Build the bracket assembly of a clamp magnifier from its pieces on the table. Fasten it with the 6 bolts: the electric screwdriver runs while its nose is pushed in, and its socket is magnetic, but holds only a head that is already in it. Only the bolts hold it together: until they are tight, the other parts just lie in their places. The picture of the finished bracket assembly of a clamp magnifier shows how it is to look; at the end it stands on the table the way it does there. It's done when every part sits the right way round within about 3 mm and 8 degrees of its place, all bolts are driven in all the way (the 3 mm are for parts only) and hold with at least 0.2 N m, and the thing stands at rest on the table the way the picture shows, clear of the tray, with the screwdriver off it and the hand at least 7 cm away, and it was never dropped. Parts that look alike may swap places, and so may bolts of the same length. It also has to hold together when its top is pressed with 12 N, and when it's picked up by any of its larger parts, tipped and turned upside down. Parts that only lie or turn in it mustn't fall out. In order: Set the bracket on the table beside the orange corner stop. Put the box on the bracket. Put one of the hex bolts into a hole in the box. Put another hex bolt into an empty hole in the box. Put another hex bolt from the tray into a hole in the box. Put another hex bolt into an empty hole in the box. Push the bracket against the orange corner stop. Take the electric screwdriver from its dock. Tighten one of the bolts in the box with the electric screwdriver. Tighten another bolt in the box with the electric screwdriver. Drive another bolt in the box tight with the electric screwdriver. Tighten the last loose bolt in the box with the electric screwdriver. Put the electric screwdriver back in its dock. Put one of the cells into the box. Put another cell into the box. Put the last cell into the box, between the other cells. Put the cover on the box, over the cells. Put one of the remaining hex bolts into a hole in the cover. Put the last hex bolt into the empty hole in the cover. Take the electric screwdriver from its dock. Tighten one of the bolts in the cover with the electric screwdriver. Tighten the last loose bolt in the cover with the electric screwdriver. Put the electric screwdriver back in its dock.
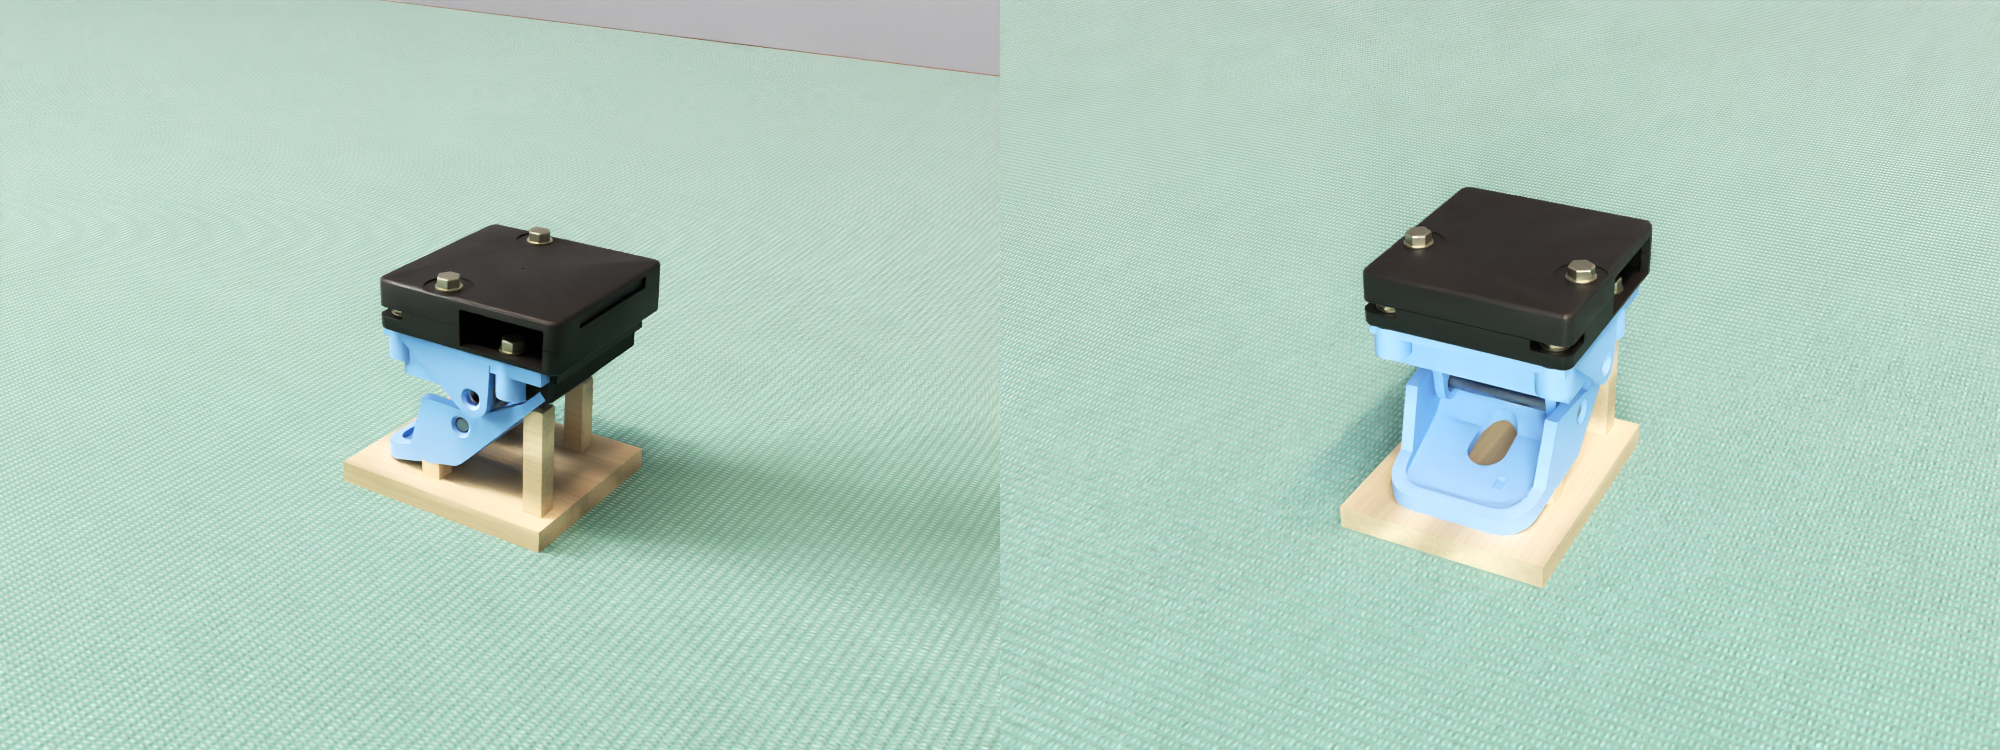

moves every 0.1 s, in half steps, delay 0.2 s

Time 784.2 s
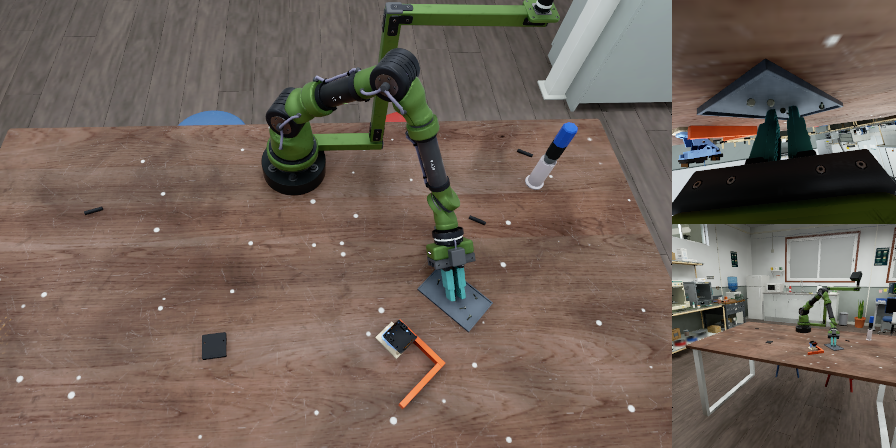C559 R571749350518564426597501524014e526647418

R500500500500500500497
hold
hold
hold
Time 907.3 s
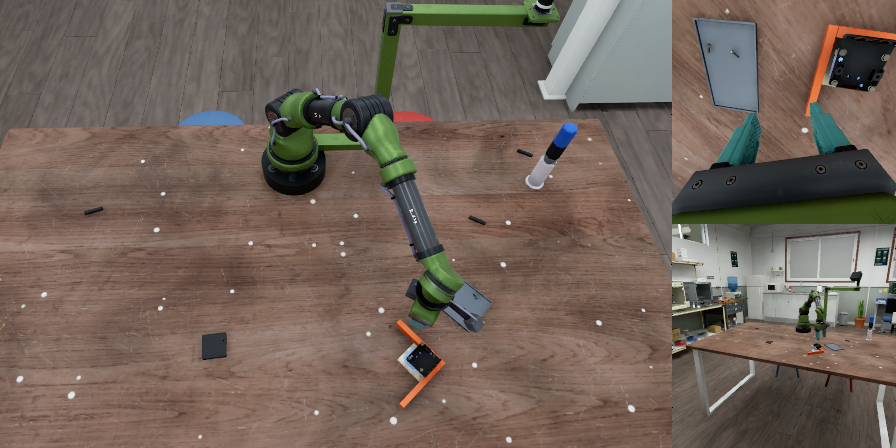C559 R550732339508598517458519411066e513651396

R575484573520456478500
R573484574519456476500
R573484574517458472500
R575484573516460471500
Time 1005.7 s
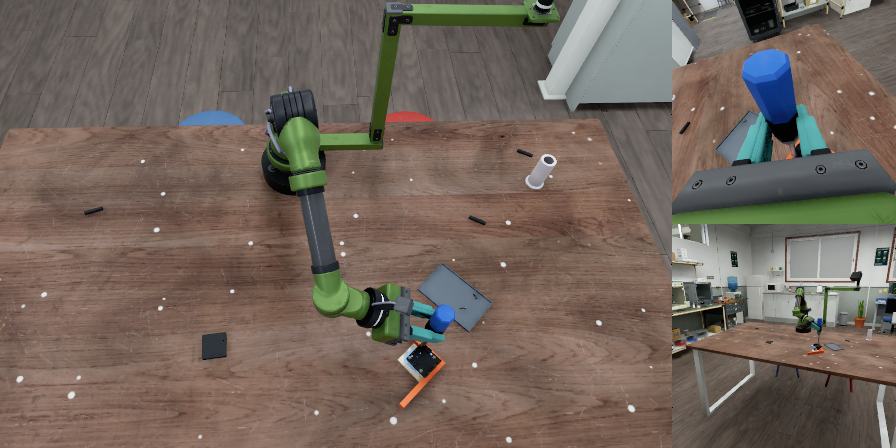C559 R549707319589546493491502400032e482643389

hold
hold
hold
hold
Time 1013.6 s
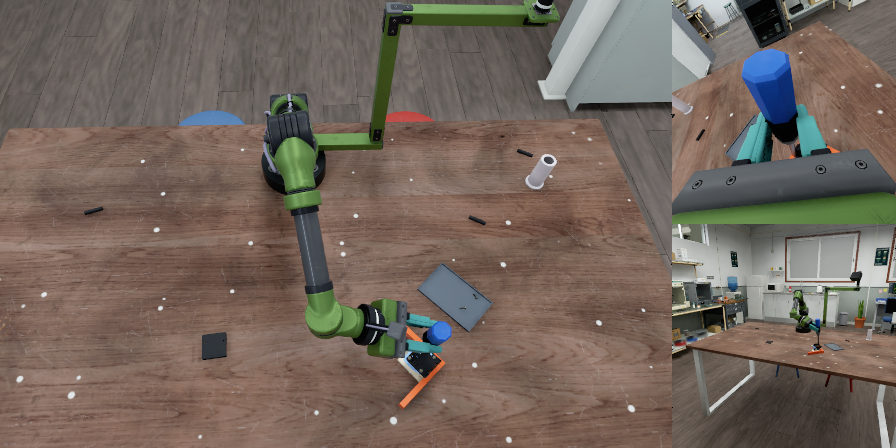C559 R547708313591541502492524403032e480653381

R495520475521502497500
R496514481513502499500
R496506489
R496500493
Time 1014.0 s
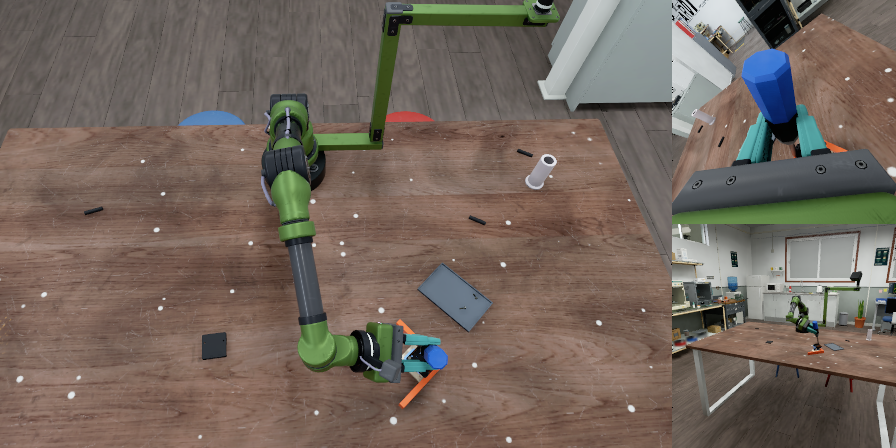C559 R546710308592537509493540408032e479662375

R498494497496502500500
R498488501492500502500
R501476511483500503500
R504470516481502504500
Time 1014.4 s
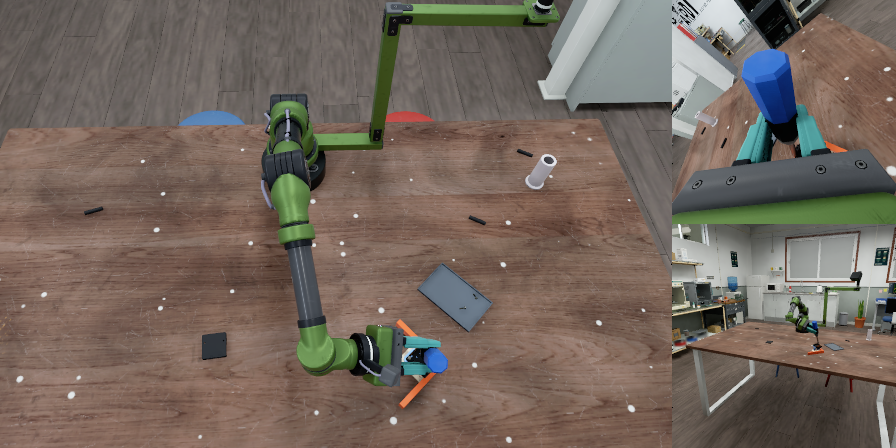C559 R546708307592537509492540409032e478663374

R502470512488500502500
R497470506490500503500
R490460508483500503500
R486456512475500505500
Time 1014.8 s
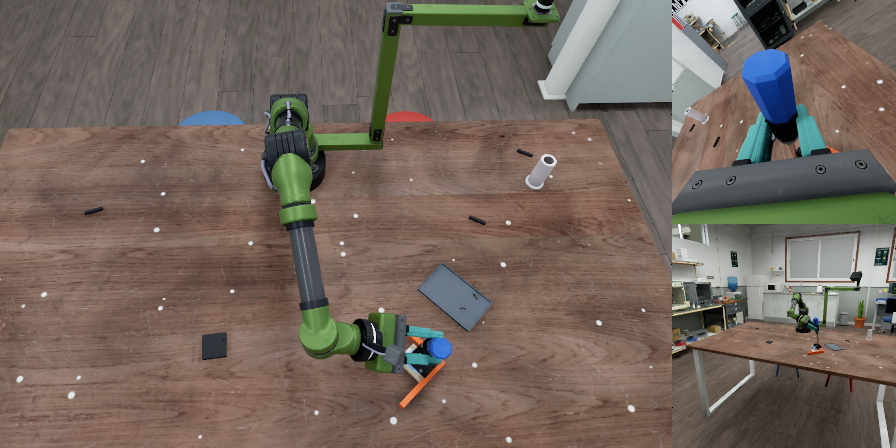C559 R546703309591540504491530405032e479655379

R478472514467500507500
R479492516465498508500
R486506512475498505500
R495510507488500502500
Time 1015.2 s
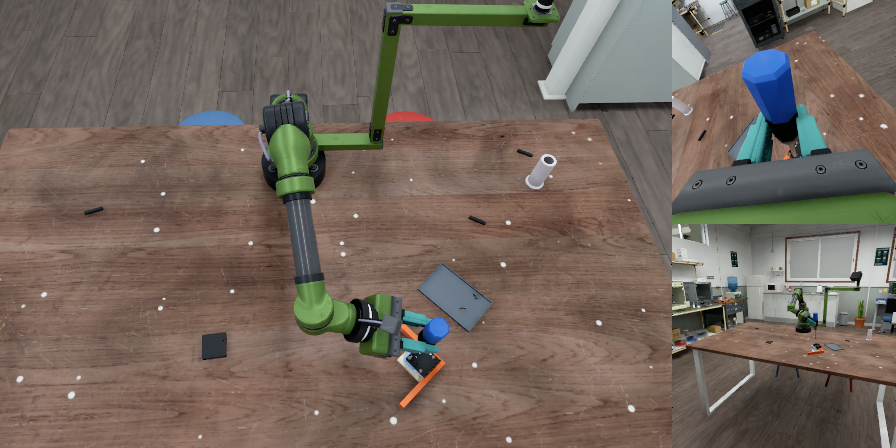C559 R543696312589544495490509401032e478646386

R497508502
hold
hold
hold
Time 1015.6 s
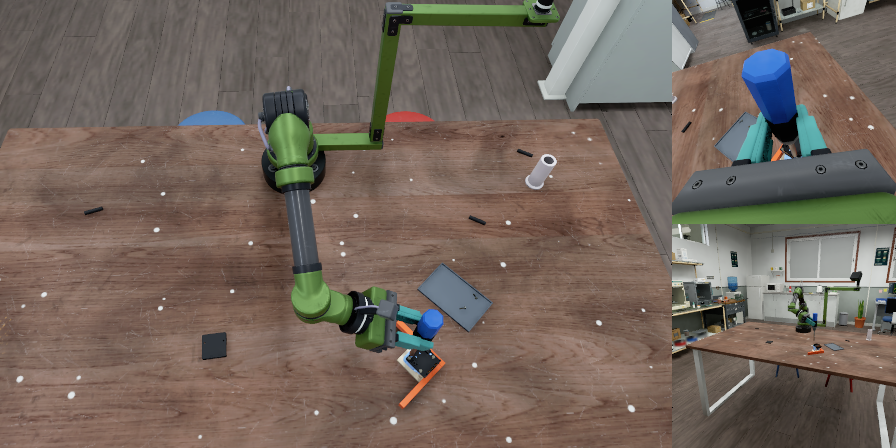C559 R541698313589545491490500400032e478643389

hold
hold
hold
hold
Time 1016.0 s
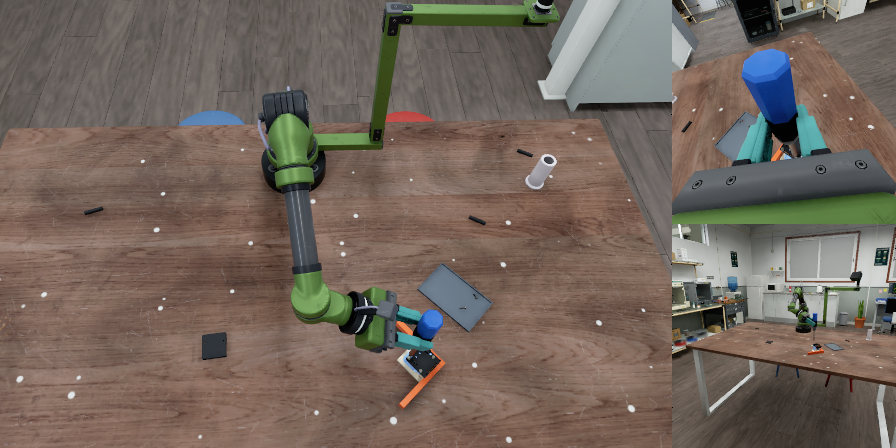C559 R541698313589545491490500400032e478643389

hold
hold
hold
hold
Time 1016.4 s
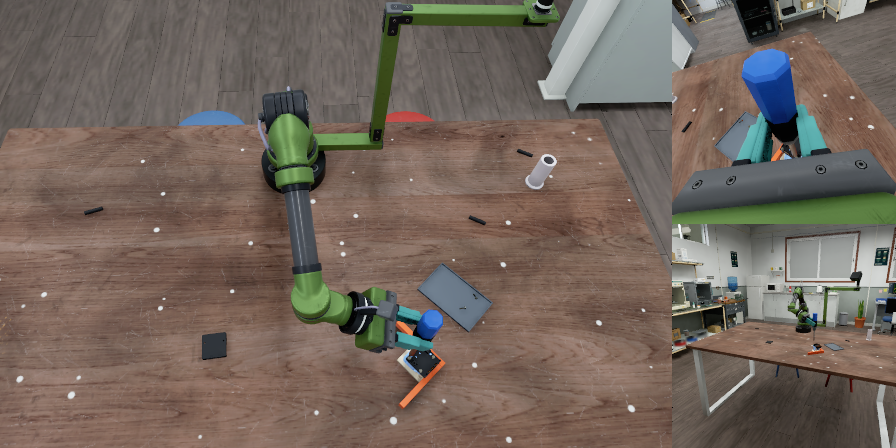C559 R541698313589545491490500400032e478643389

hold
hold
hold
hold
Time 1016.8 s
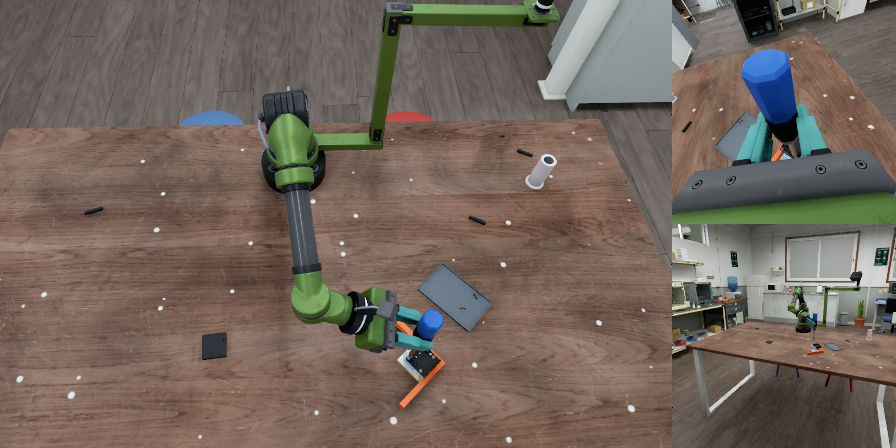C559 R541698313589545491490500400032e478643389

hold
hold
hold
hold
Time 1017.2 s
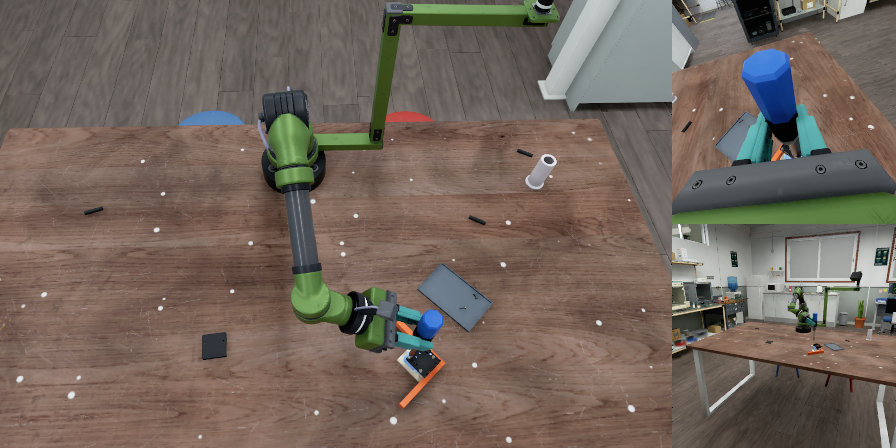C559 R541698313589545491490500400032e478643389

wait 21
R500500500
R501504502
R501512502
R500520500
R497524499
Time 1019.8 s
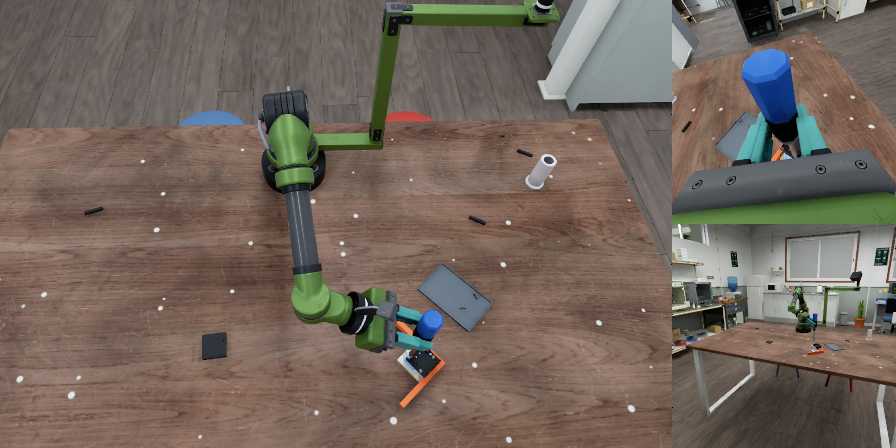C559 R541699313589545491490500400032e478643389

R497520499
R498516501
R500512500
R500510500
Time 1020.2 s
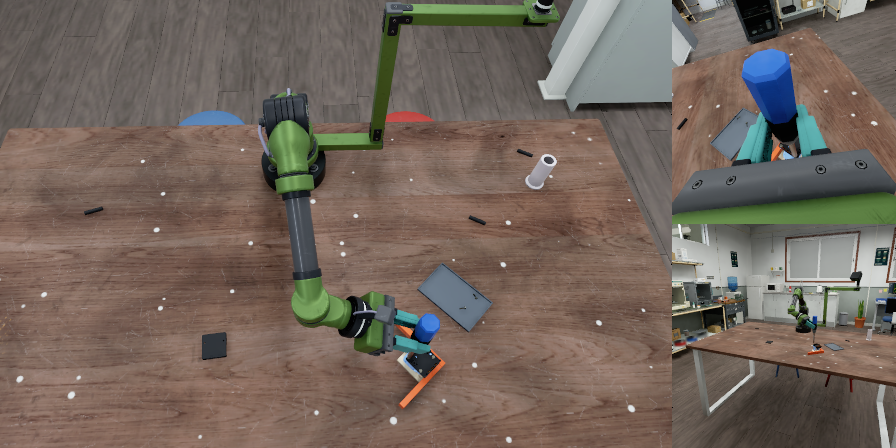C559 R541704313589545491490500400032e478644388

R500510500
R500508500
R500512500
R501512502
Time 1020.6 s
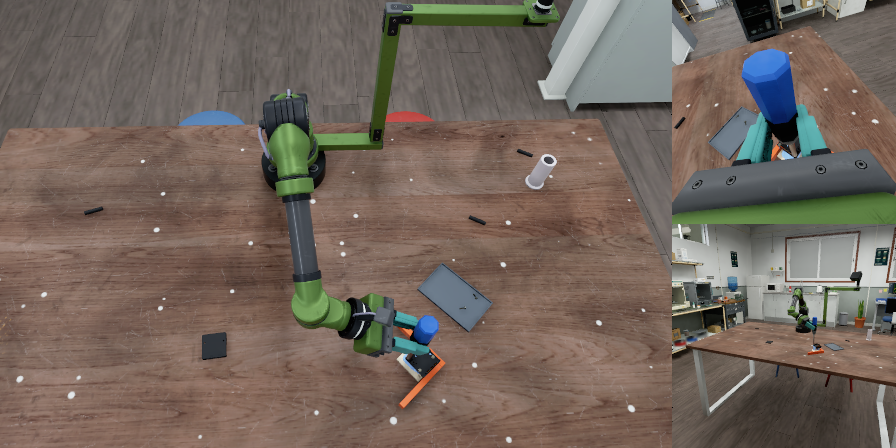C559 R541705313589545491490500400032e478645387

hold
hold
hold
hold
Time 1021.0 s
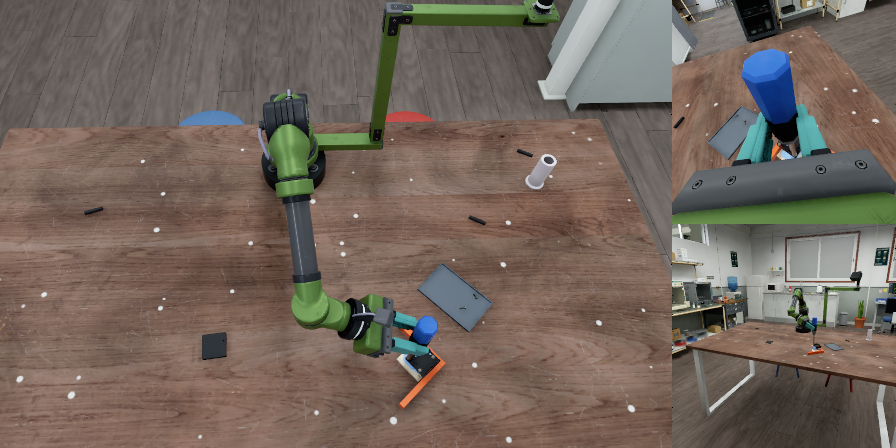C559 R541706313589545491490500401032e478645387

R502508499
R502506499
R503502501
R503498501497500499500
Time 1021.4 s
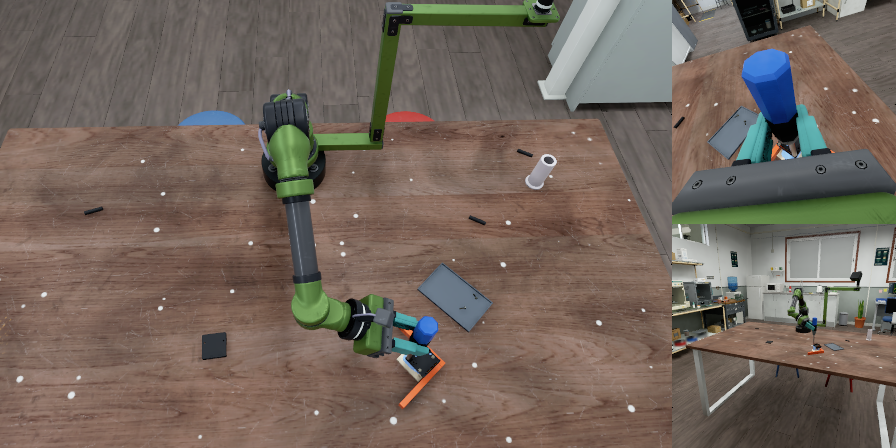C559 R541706313589546491490501400032e478645387

R503498501
R502498499
R499498498
R499498498498500497500
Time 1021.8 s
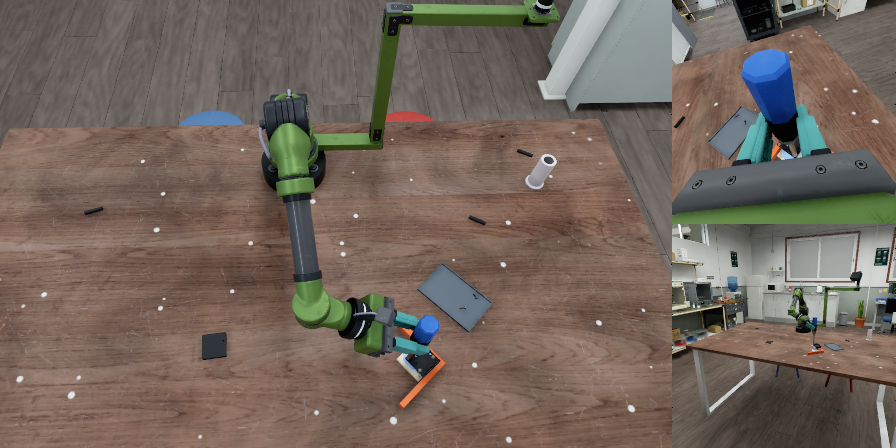C559 R541706313588546491490500400032e479645387

hold
hold
hold
hold
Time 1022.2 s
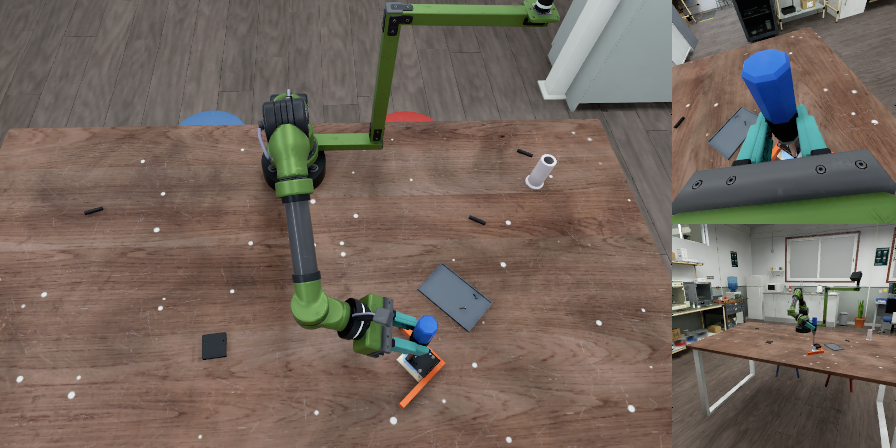C559 R541706313589545491490500400032e478645387

hold
hold
hold
hold
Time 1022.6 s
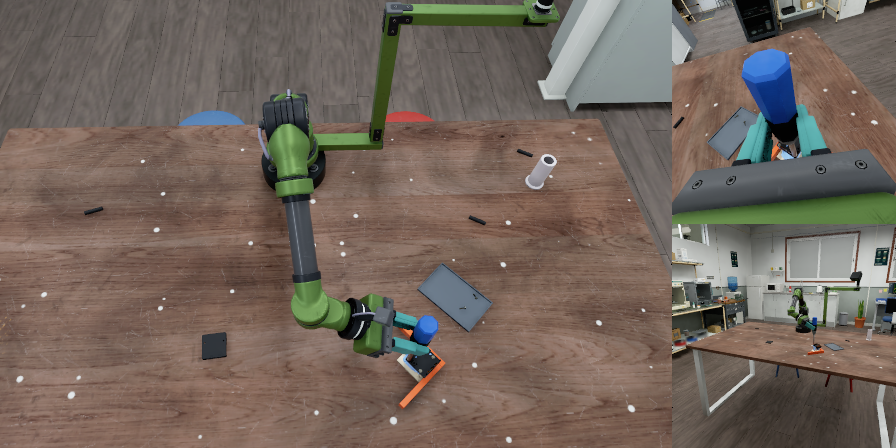C559 R541706313589545491490499400032e478645387

hold
R500500500
R500506500
R500512500
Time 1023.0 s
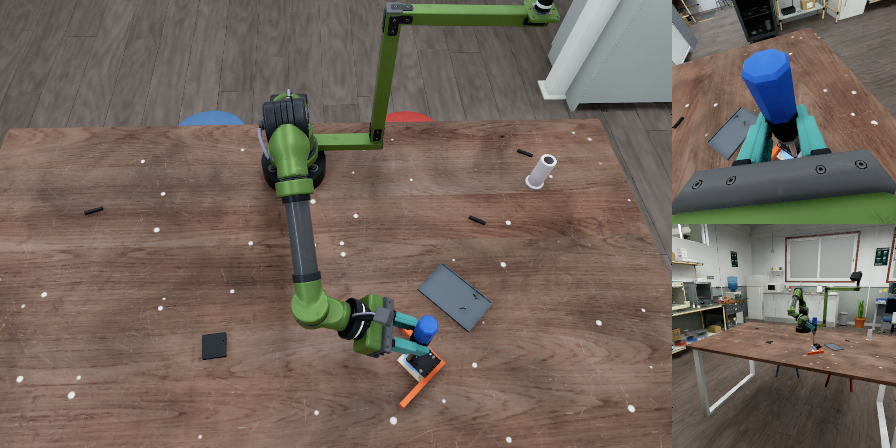C559 R541706313589545491490499400032e478645387

R501516502
R501516502
R501518502
R501520502
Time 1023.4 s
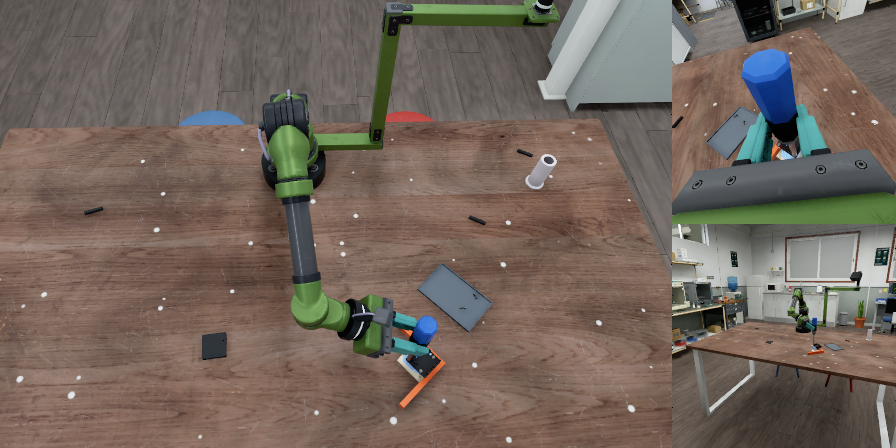C559 R541707313589545491490499400032e478645386

R501522502
hold
hold
R501524502
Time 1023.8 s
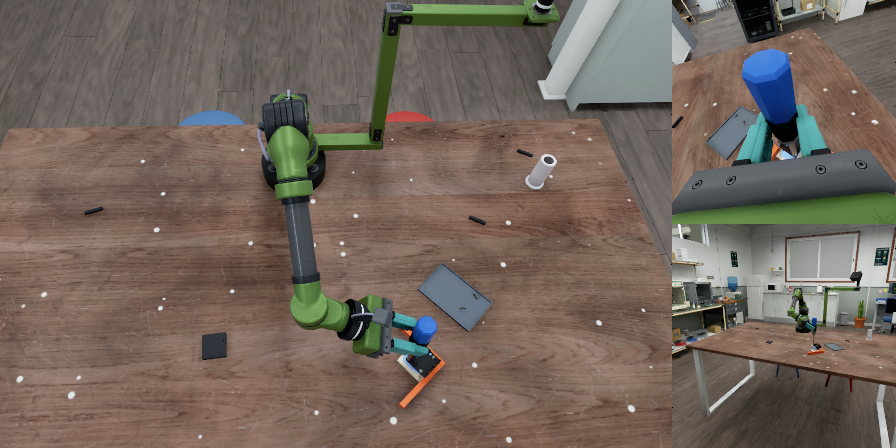C559 R541707313589544491490499400032e478645386

hold
hold
hold
hold
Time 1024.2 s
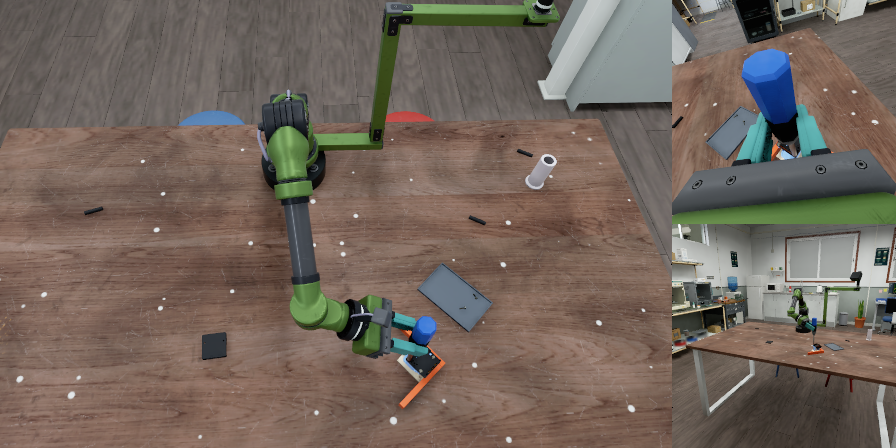C559 R541707313589544491490499400032e478646386

hold
hold
hold
hold
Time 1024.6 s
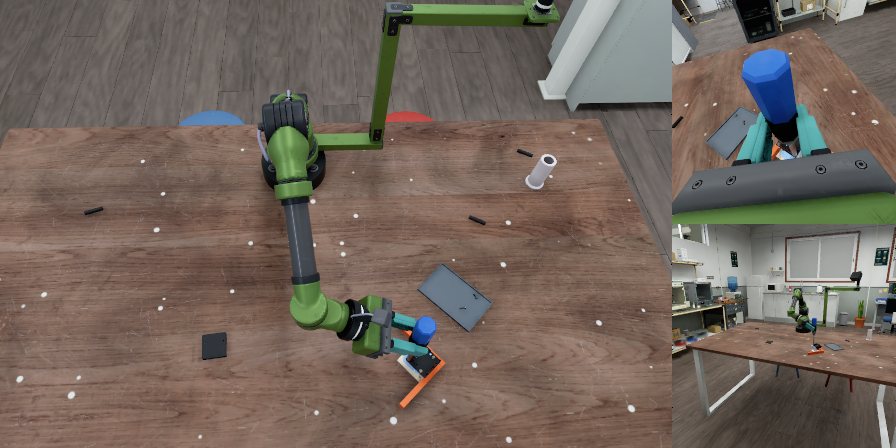C559 R541707313589544491490499400032e478646386

R503524501
hold
hold
hold
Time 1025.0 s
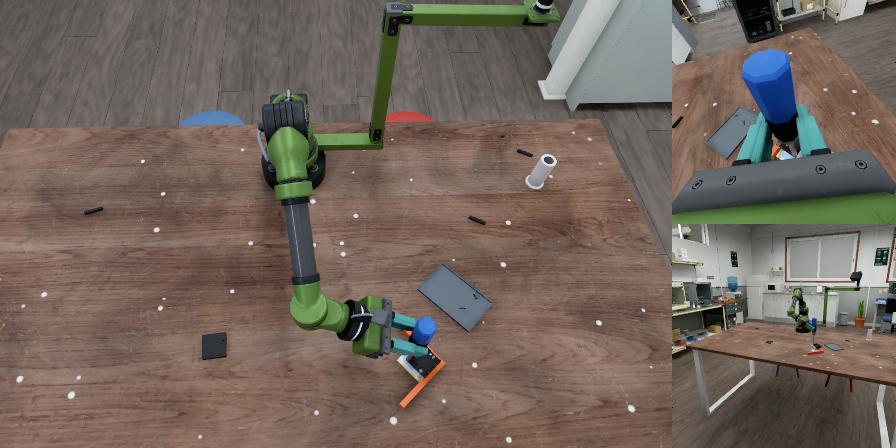C559 R541707313589544491490499400032e478646386

hold
hold
hold
hold
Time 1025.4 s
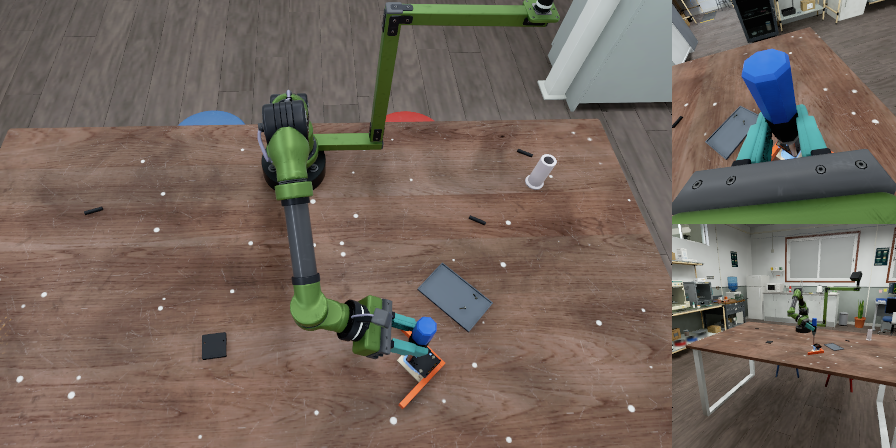C559 R541707313589544491490499400032e478646386

hold
hold
hold
R501522502
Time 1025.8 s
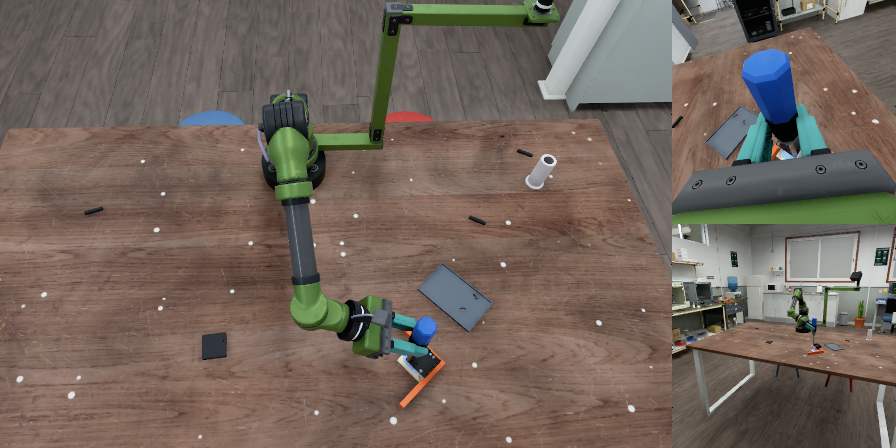C559 R541707313589544491490499400032e478646386

hold
hold
hold
hold
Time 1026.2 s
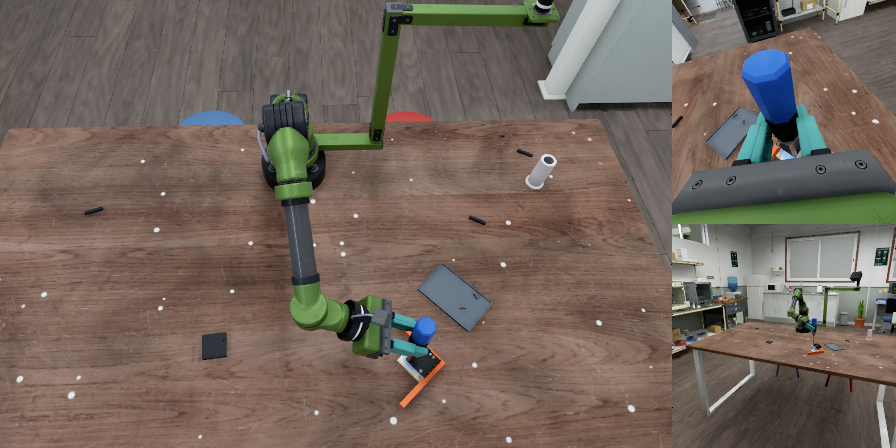C559 R541707313589544491490499400032e478646386

R501522502
hold
hold
hold
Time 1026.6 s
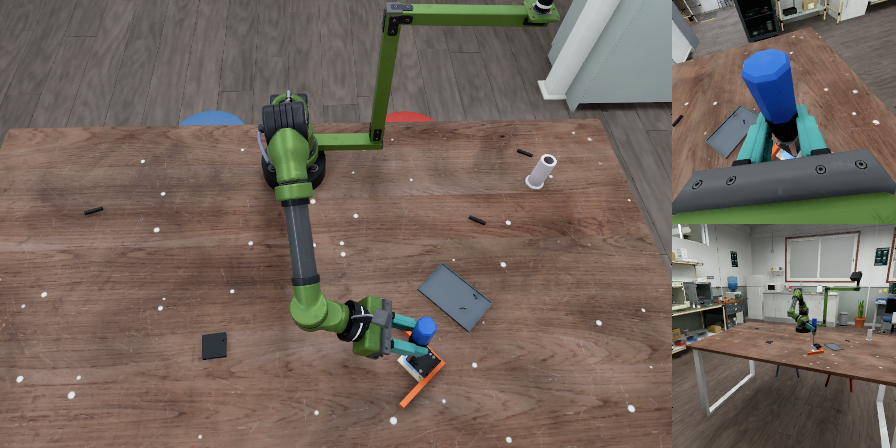C559 R541707313589544491491499400032e478646386

hold
hold
hold
R503524501
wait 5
R502522503
hold
hold
hold
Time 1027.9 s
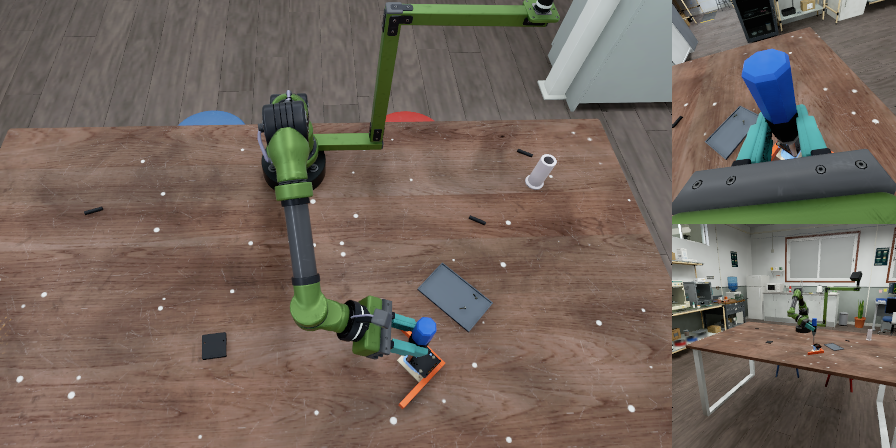C559 R541707313589544491490499400032e478646386

hold
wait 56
R503524501
R514522504500500512500
R528522505497498523500
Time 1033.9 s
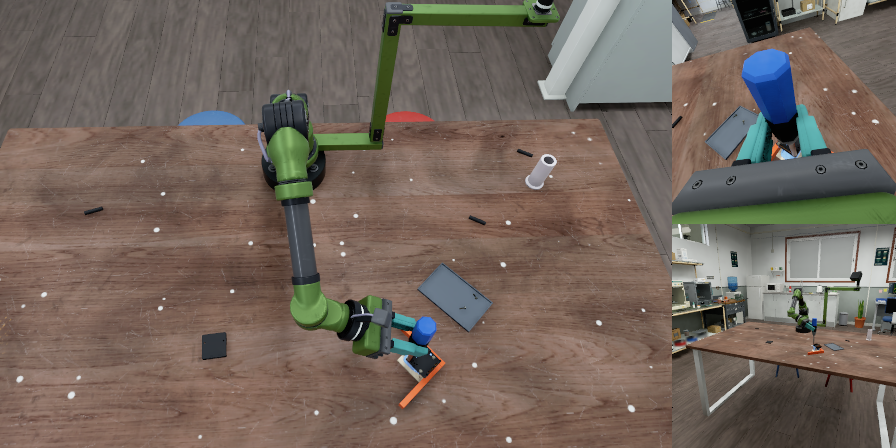C559 R541707313589544491490499400032e478646386

R536524507495498532500
R539526508494500535500
R538528506495502532500
R535528506496500530500
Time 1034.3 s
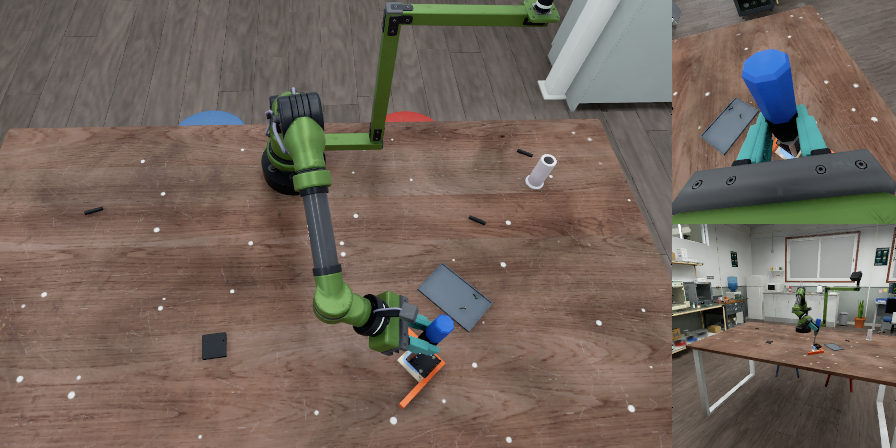C559 R547708314580560490492495400032e484644389

R528524505497500523500
R521518504497500515500
R513510502
R507502501
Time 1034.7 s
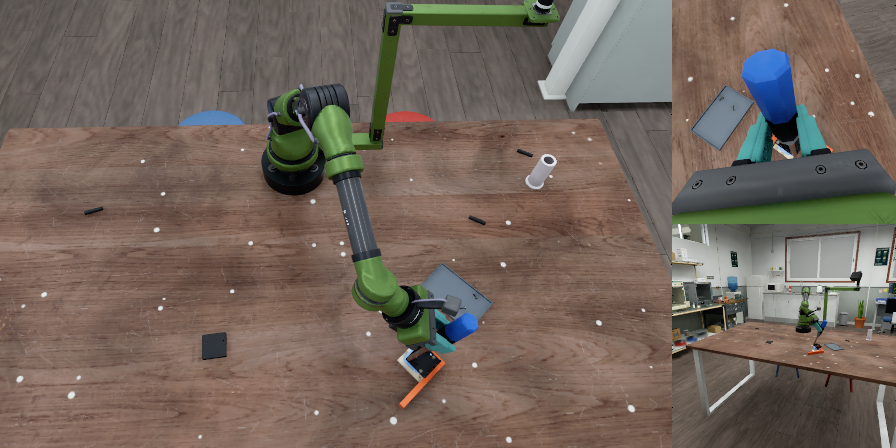C559 R553710315565575487493489401032e494643393

R504494500502500495500
R503488501502500492500
R493478499503500485500
R483470498503500480500
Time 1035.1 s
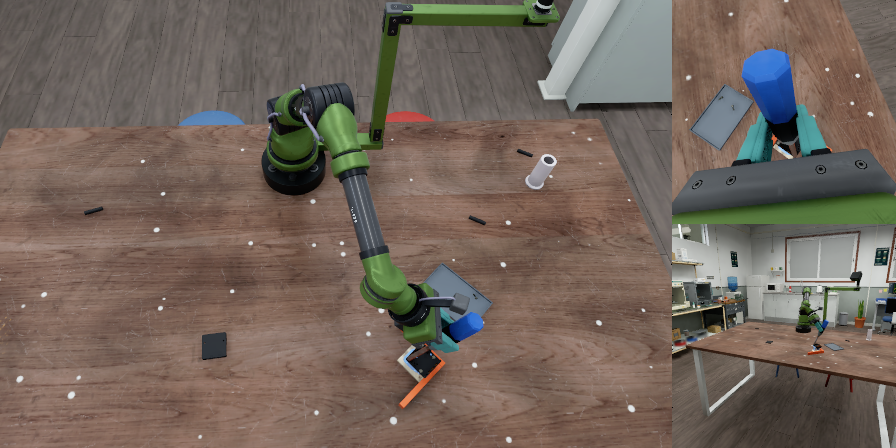C559 R554710315563576487493489401032e496643394

R483470503501500486500
R493474513
R510464531501500497500
R525456548503500496500
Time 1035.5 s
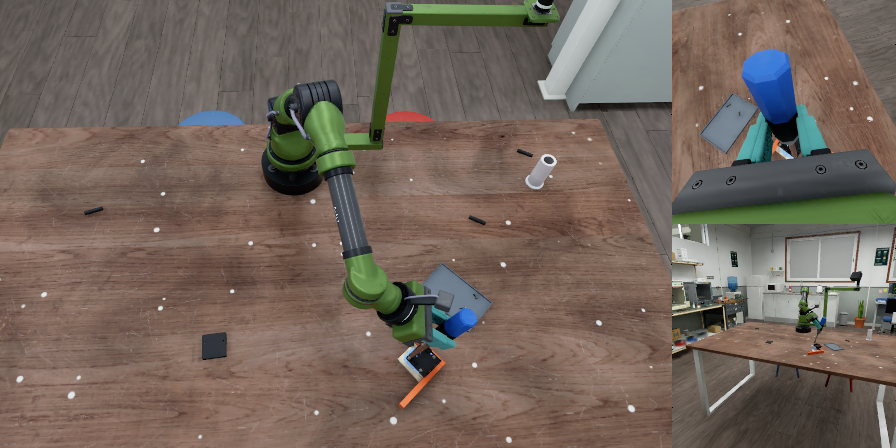C559 R552704316571569488492491401032e491641393

R542454559502498495500
R557462565501498493500
R567470568501498493500
R570476569502498495500
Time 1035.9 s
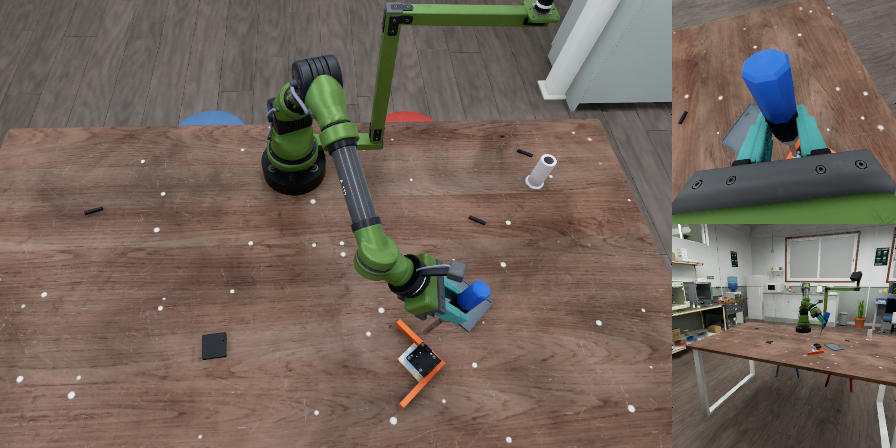C559 R559696326574567489492493401032e491635401

R570480568502498495500
R571484570501500493500
R569486571501500493500
R566490573502498495500
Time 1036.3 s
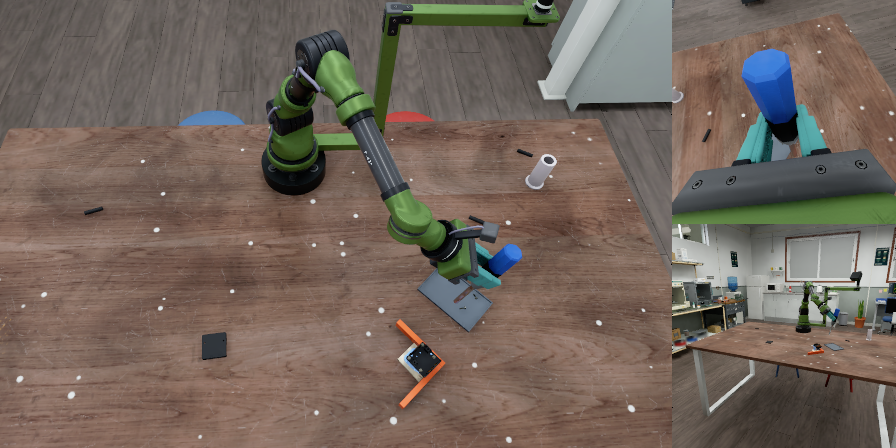C559 R574691341577564491493494400032e493631410

R563492572502498495500
R562492575502500495500
R562492578501500493500
R560496579501498493500
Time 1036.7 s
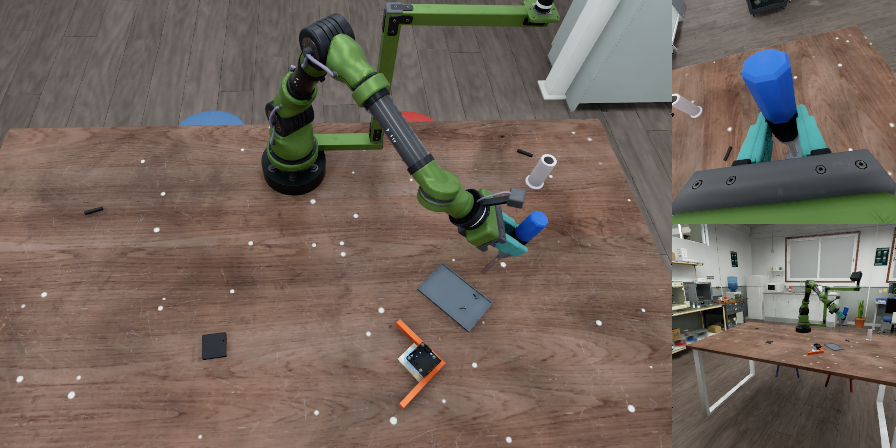C559 R589689357579560491493495400032e495628417

R559496582502498495500
R558496584502498495500
R555498586502498495500
R552500585502500495500
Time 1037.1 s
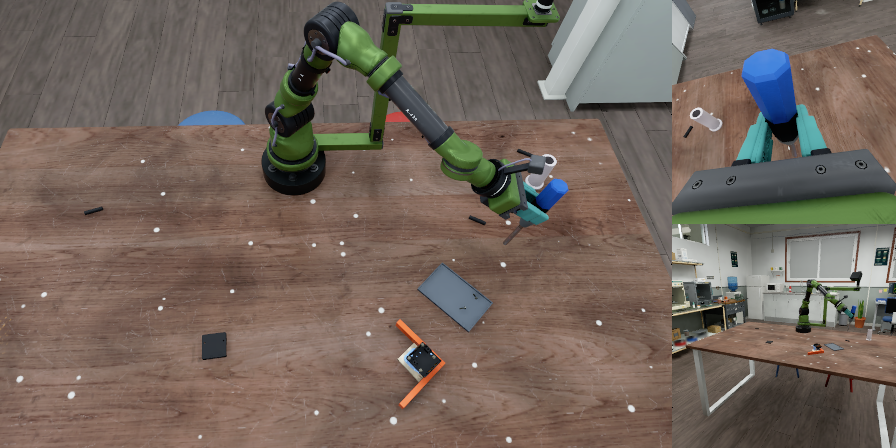C559 R602689375582557492494496400032e497627422

R550502586501498493500
R546502587501498493500
R544500588502500495500e512504505
R545500589502500495500
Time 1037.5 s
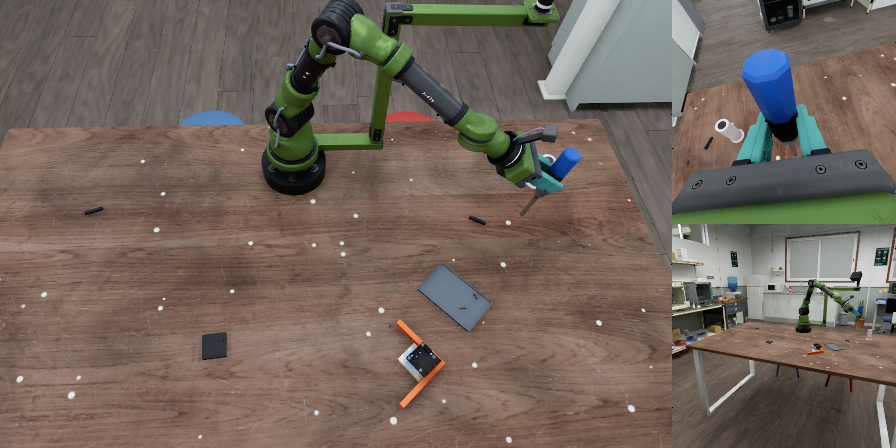C559 R613689393584553494494497400032e500627426

R543502586502498495500
R540502585502498495500e520512482
R540504585502498495500e522520461
R544502583501498493500
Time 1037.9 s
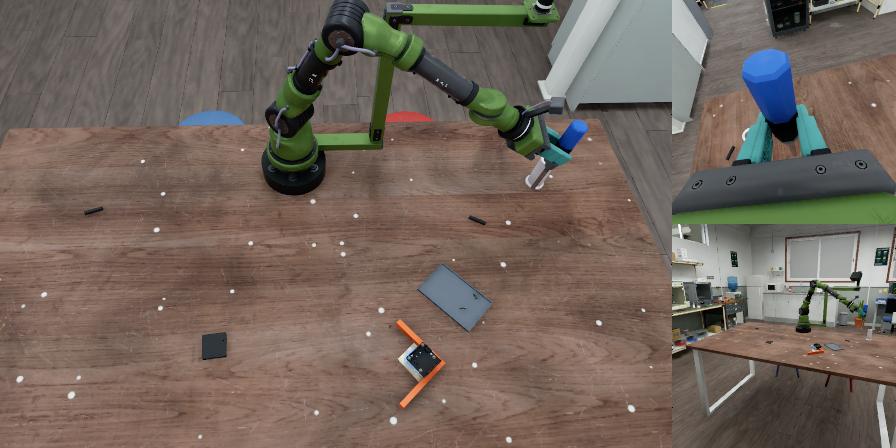C559 R623690413586551495495498400032e503628427

R547504581502498495500
R551506575502498495500e551530497
R543508552502500495500
R531506526e530524488
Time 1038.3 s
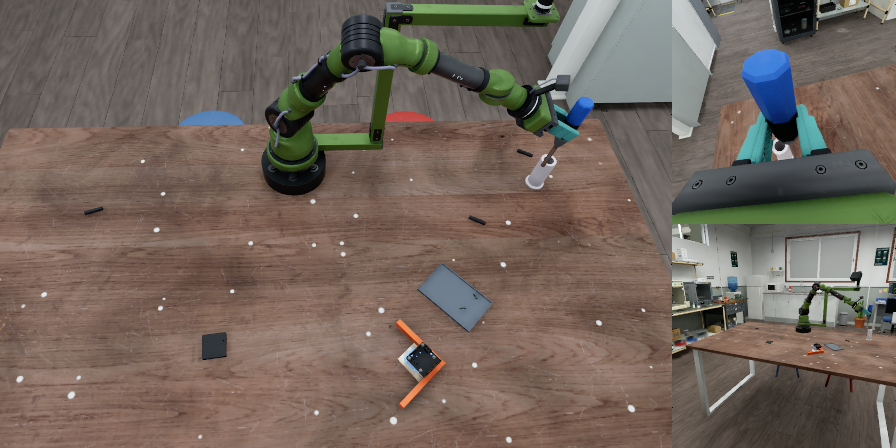C559 R633692430588547496496499400032e510633422

R515502510
R505500502
hold
hold
